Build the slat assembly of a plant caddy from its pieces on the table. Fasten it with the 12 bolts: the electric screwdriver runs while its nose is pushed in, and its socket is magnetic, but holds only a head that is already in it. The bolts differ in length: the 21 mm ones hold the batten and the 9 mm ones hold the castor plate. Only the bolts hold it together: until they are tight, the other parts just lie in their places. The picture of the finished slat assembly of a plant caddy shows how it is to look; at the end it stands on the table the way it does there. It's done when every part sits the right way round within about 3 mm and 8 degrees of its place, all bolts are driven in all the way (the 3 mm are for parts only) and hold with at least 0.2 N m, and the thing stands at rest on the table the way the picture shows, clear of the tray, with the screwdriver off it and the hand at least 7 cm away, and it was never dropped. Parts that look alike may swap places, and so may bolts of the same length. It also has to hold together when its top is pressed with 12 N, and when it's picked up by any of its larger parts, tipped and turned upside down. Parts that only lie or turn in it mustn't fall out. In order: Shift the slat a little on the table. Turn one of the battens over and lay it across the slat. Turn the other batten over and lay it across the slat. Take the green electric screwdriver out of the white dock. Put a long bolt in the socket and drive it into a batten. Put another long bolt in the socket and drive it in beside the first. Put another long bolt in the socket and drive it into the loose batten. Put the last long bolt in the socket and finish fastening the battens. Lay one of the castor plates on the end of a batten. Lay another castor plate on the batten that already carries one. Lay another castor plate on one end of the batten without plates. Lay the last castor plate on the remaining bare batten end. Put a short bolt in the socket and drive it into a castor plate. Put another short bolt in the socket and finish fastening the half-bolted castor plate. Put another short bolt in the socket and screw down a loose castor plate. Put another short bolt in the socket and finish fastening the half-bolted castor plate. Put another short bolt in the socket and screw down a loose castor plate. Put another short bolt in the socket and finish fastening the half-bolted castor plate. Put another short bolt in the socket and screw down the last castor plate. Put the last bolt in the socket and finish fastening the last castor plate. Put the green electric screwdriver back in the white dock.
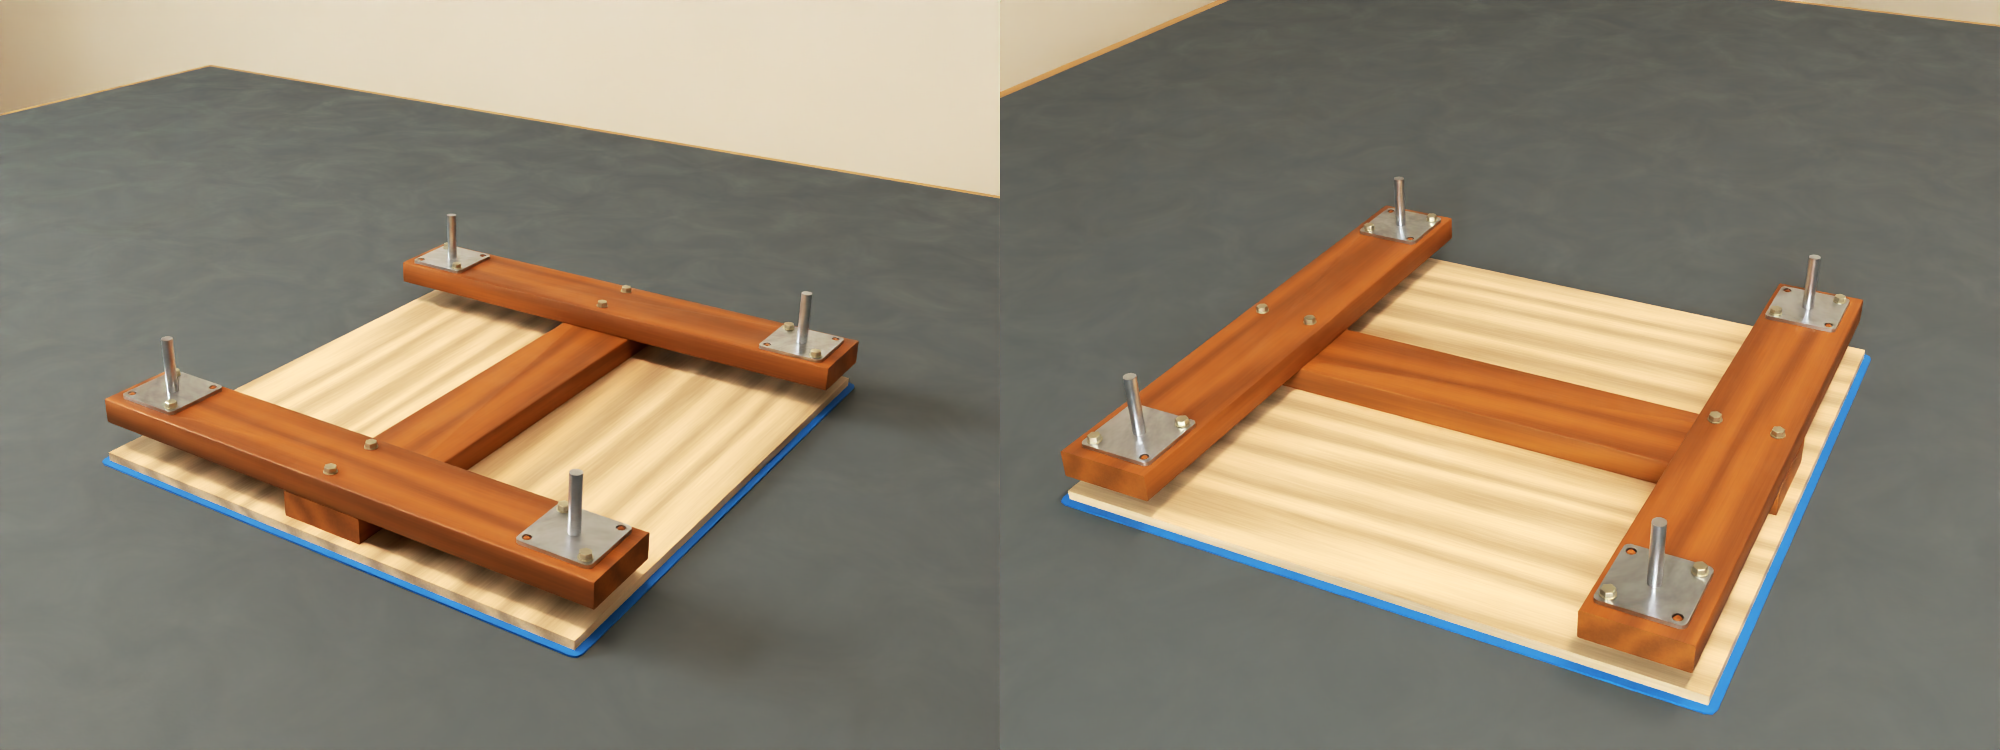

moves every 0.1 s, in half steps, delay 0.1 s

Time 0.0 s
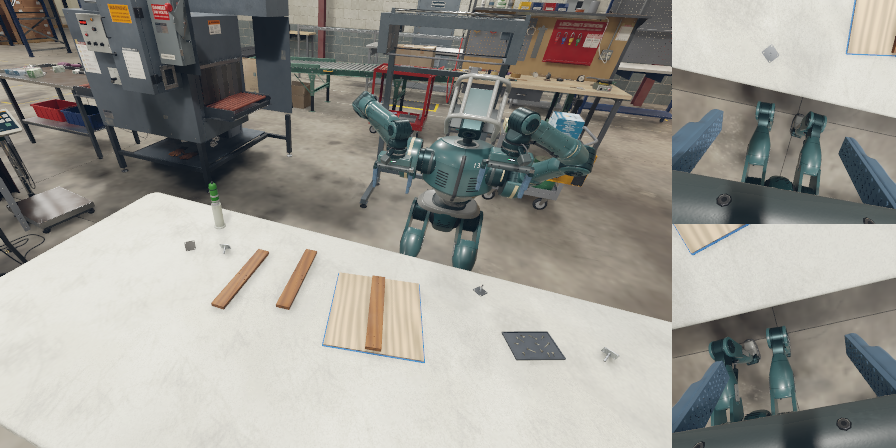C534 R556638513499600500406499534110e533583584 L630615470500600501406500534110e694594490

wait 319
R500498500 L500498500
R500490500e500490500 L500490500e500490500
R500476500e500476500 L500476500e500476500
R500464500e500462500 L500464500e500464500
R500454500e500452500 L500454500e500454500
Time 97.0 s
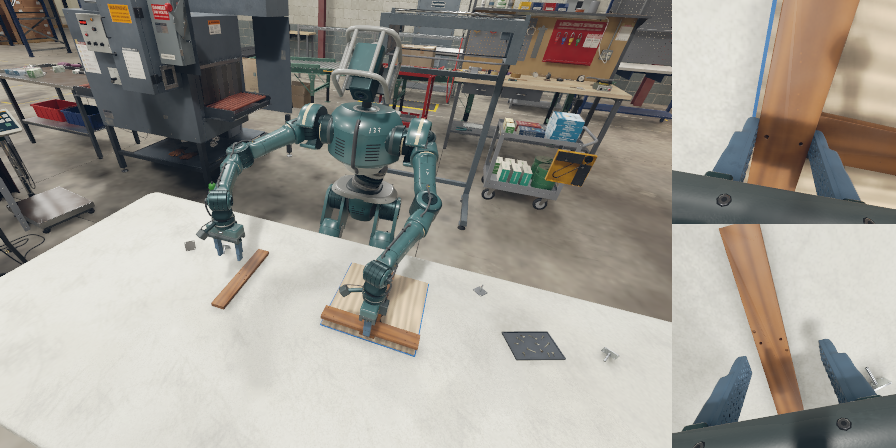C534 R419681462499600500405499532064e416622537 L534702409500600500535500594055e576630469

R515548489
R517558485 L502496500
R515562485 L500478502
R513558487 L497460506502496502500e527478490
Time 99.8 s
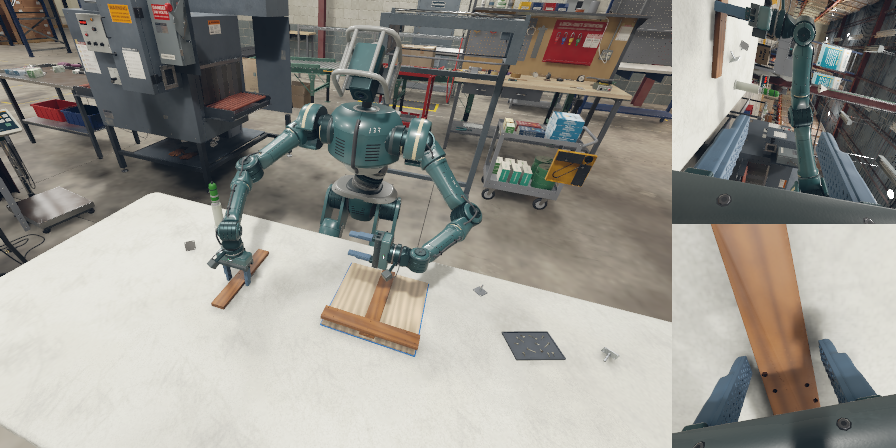C534 R424705458499600500405499532064e425632531 L517657456406500535500400500064e621651491

hold
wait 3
R500500500500500500460
R500500500500500500460
R498500500500500500460
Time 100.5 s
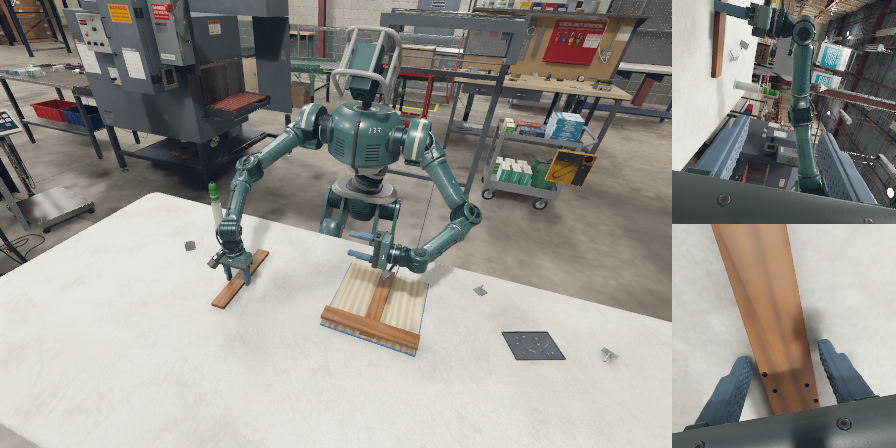C534 R424705458499600500405499532054e425632531 L517657456406500535500400500064e621651491

R498500500500500500460
R500500500500500500490
R500500500500500500490
R500500500500500500490
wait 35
R500498500
R500480500
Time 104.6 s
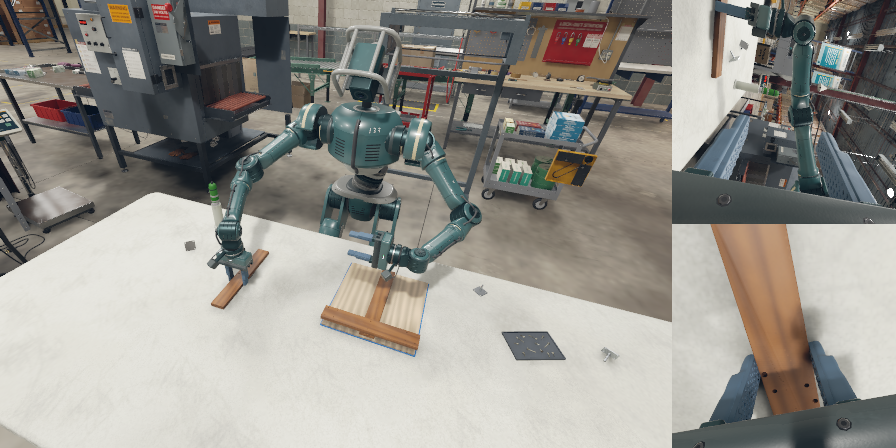C534 R424705458499600500405499532046e425632531 L517657456406500535500400500064e621651491

R504460500500500498500
R522444500497500488500
R544438500492502475500
R568444498485502461500
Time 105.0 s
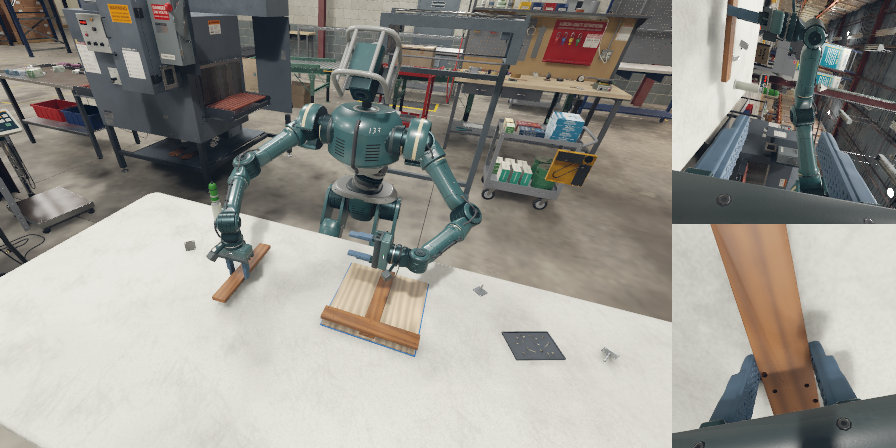C534 R429694458508600496406509532046e421629534 L517657456406500535500400500064e621651491

R587452497482500448500
R593456498481500444500e483518533
R595454496481500444500
R595452496481500444500
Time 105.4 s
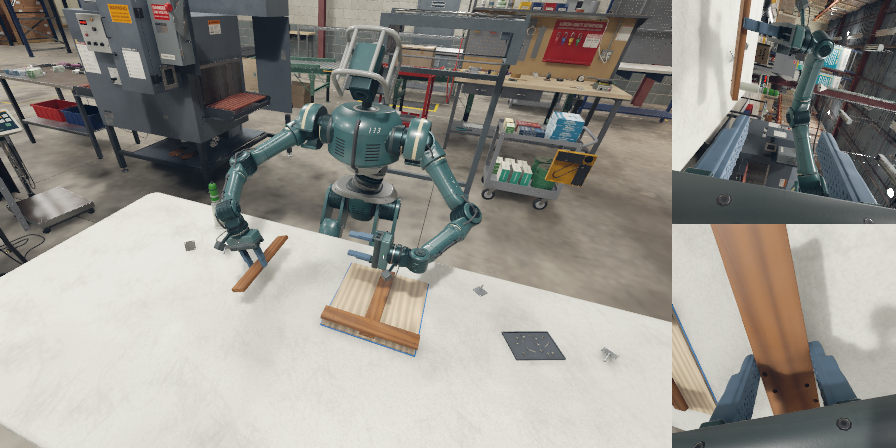C534 R449683457546587482418549528046e417633542 L517657456406500535500400500064e621650491

R593452498481500444500
R588450500481500444500
R588448500481500444500
R588446500481500444500e516546519
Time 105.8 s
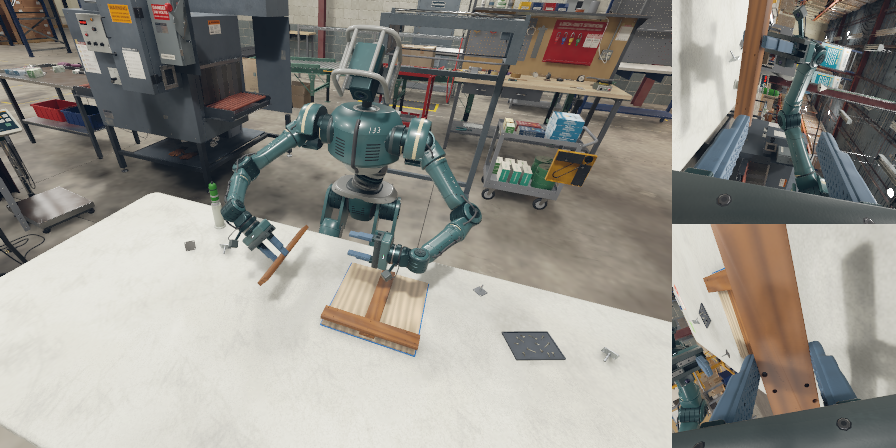C534 R469672457577557472446582518046e419642547 L517657456406500535500400500064e621650491

R586446499481502444500
R584448501483500446500
R578450503482500448500
R562458501486500457500
